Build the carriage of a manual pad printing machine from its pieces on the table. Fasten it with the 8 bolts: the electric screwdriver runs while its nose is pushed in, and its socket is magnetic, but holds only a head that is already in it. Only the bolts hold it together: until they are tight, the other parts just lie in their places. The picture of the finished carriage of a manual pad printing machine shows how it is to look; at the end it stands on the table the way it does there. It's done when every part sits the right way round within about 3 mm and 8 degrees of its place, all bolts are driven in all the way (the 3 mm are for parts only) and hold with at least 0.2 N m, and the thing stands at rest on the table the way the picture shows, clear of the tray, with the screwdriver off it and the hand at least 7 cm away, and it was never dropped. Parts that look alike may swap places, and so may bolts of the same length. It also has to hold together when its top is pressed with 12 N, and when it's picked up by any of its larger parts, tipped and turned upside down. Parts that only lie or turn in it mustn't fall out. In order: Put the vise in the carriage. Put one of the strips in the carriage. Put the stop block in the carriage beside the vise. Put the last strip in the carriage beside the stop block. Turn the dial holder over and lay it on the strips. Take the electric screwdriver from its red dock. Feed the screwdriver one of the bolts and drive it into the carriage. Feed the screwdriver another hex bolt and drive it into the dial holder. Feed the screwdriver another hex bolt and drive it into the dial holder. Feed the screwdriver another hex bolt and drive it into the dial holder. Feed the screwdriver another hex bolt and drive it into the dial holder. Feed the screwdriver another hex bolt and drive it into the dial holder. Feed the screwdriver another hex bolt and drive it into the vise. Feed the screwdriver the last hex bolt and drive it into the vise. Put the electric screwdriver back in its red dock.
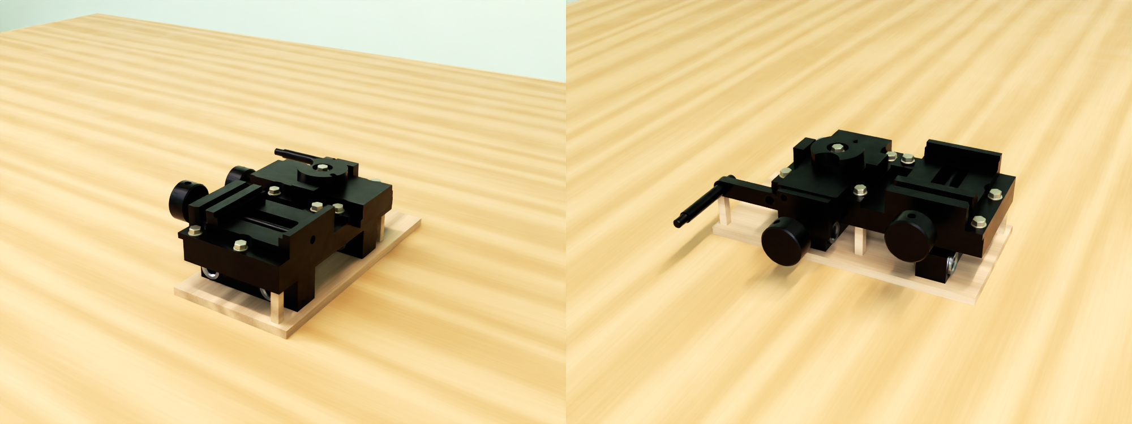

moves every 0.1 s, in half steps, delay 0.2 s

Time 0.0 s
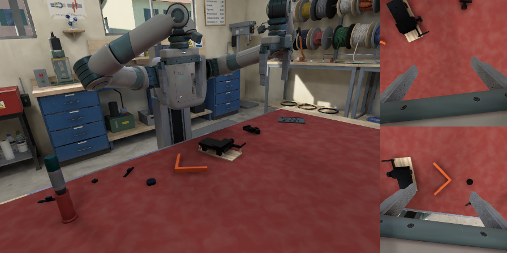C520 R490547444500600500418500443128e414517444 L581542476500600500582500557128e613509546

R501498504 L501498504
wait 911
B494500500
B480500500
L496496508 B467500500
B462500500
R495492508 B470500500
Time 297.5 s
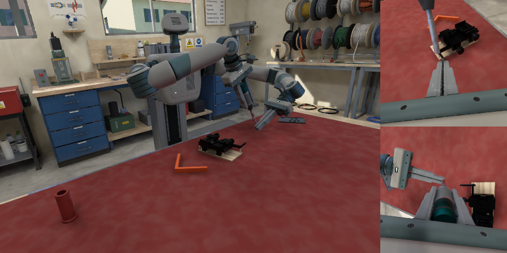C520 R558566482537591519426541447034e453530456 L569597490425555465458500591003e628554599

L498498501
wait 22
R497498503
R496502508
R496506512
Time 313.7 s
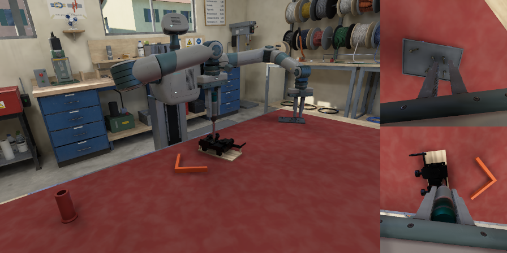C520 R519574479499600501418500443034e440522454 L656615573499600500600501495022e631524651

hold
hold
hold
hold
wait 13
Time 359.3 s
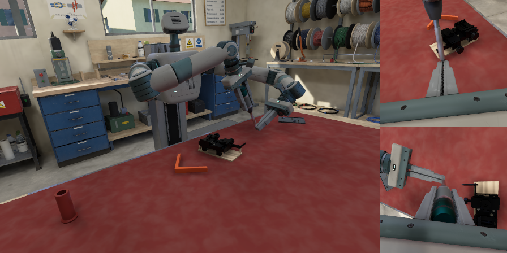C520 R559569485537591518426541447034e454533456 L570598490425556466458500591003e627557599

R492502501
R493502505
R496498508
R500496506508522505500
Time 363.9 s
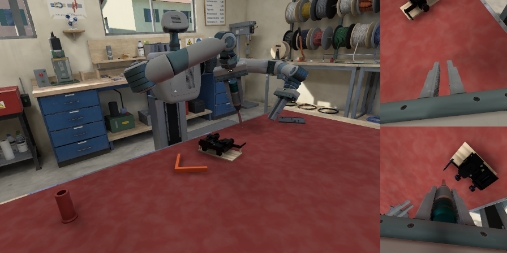C520 R545565483520596518403518515034e451525455 L600600527446581479469505595018e633543625

R460502495484454508500 L571514608512510468500
R460502495484454508500 L573514608509510467497
R459502493486454509500 L573512608509510467500e491478569
R461502493486454509500e496478501 L575512609510510469500
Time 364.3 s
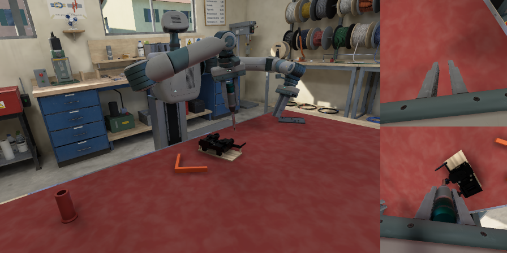C520 R539566482511598513402513487034e452523455 L612603545461591486475504597021e633540638

R461500493486454509500 L575512609512510468500
R462504495486454507500e490466502 L576514611512510468500
R466514495486458507500e488468502 L575512609509510467500
R471524496488464507500 L574514605510510469505e480486569
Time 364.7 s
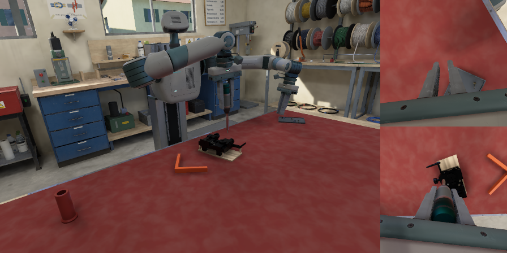C520 R534567481504600508407507464034e451521455 L624605561476597492481504598020e631537651

R480528497 L566524595509510471500
R489524498 L556532578508508476500
R495516498500496500500 L535540551505506483497
L518536527503502490500
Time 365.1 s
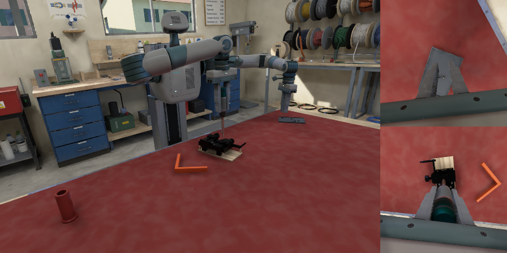C520 R529571480499600501417500444034e449517456 L638609580495600498488501599025e628535664

L504522511
hold
L498500501
hold
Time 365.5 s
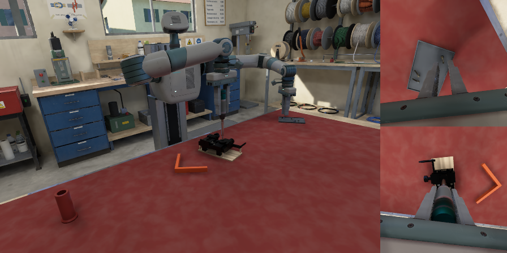C520 R529573480499600501418500443034e448518455 L642614585500600500489500599022e626535668

hold
hold
hold
hold
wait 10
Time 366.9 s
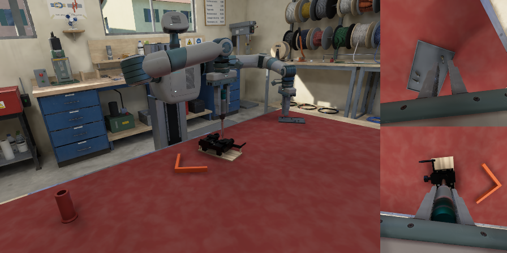C520 R529573480499600501418500443034e448518455 L642615585500600500489500599022e626535668

hold
hold
hold
hold
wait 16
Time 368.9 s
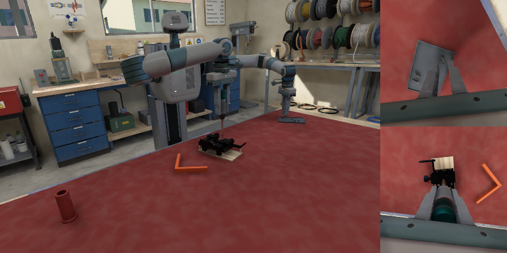C520 R529573480499600501418500443034e448518455 L642615585500600500489500599022e626535668

hold
hold
hold
hold
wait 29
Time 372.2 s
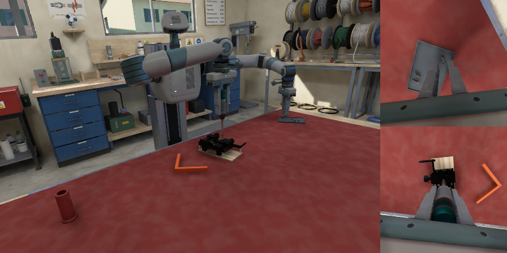C520 R529573480499600501418500443034e448518455 L642615585500600500489500599022e626535668

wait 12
R496498501 L496500499500500500495
R496502501 L493506498
R497508499 L489512498500500500496
R497510499 L489518498
R497510499 L489520500
R499506498 L493518498
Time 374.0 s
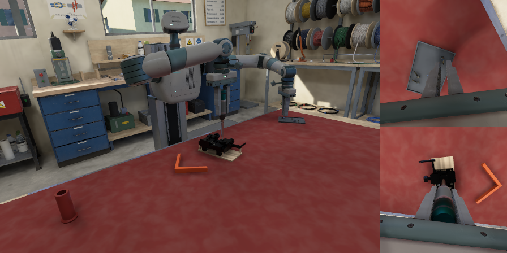C520 R529573480499600501418500443034e448519455 L641616585500600500489500599014e626536668

R501502497 L496514499
R503500501
R502498506 L498502501500500500494
R497498510
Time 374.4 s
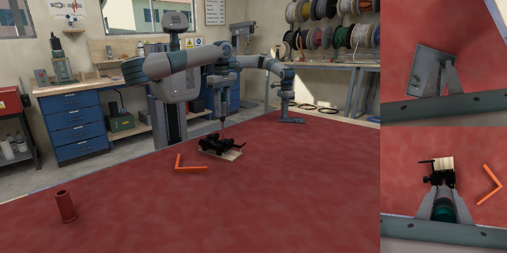C520 R529575479499600501418500443034e448520455 L640619584500600500489500599014e626537667

R493498509 L497498499
R491498503 L495494498
R489498498 L490494497500500500497
R491498493 L487494494500500500504
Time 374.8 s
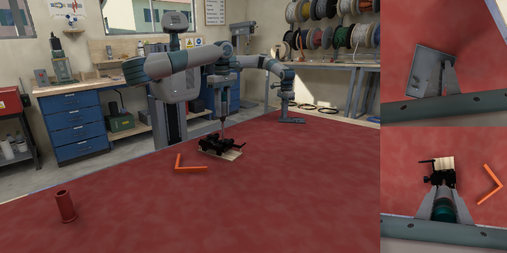C520 R529575480499600500418499443034e449520455 L640620584500600500489500599009e626537667

R495498493 L488498496
R501498496 L490498497
R504500501 L494498500500500500514
R502502506 L496498501499500498504
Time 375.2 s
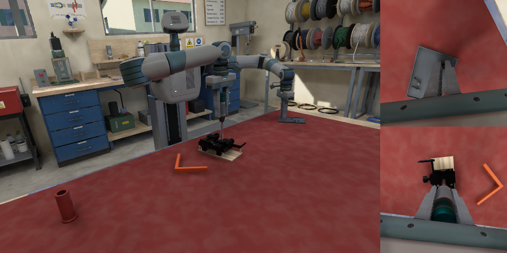C520 R528575480500600501418501443034e447520455 L639619584500600500489500599009e627537667

R498502505498500501500 L498498501
R495502504 L503500501
R494500500 L504502501500500500500
R496500499 L507504502
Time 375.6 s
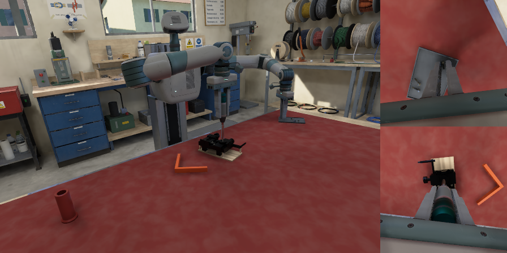C520 R529576480499600501418500443034e449521455 L638619584500600500489500599013e627537667

L504504501
R498498501 L503502501
hold
L498498501500500500488
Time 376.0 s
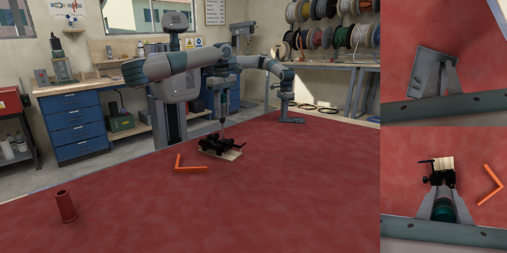C520 R529577480499600501418500443034e448521455 L640620584500600500489500599013e627537666

hold
L498500501
hold
hold
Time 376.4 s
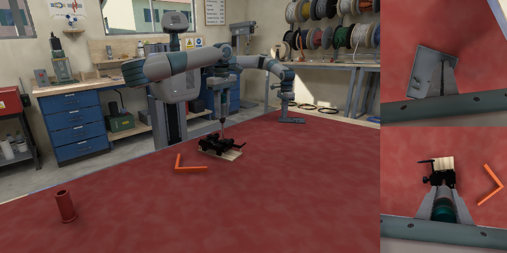C520 R529577480499600501418500443034e449521455 L640620584500600500489500599003e627537666

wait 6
L498498501
R498502501 L497488499
R498506501 L494476494500500500500
R498512501 L478464474498498507500
R496510501 L458458449497496514500
R496510499 L441464424493492522500
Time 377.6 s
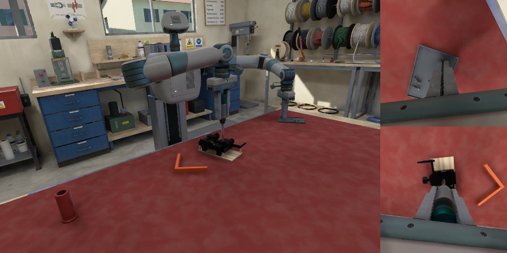C520 R529578480499600501418499443034e449521455 L640619583500600500489500599003e627537666

L431472408492492526500e524504430
R497508499e500504500 L424478402492490531500
L423478398492492531500
L421476399492490531500
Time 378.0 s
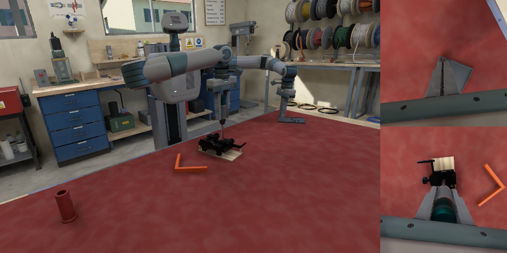C520 R529579480499600501418500443034e448522455 L630613571488599496485502599003e629537659

L421478399489492529500
L420480397489490529500
R498506501 L418480398490490531500
L418480398492490531500
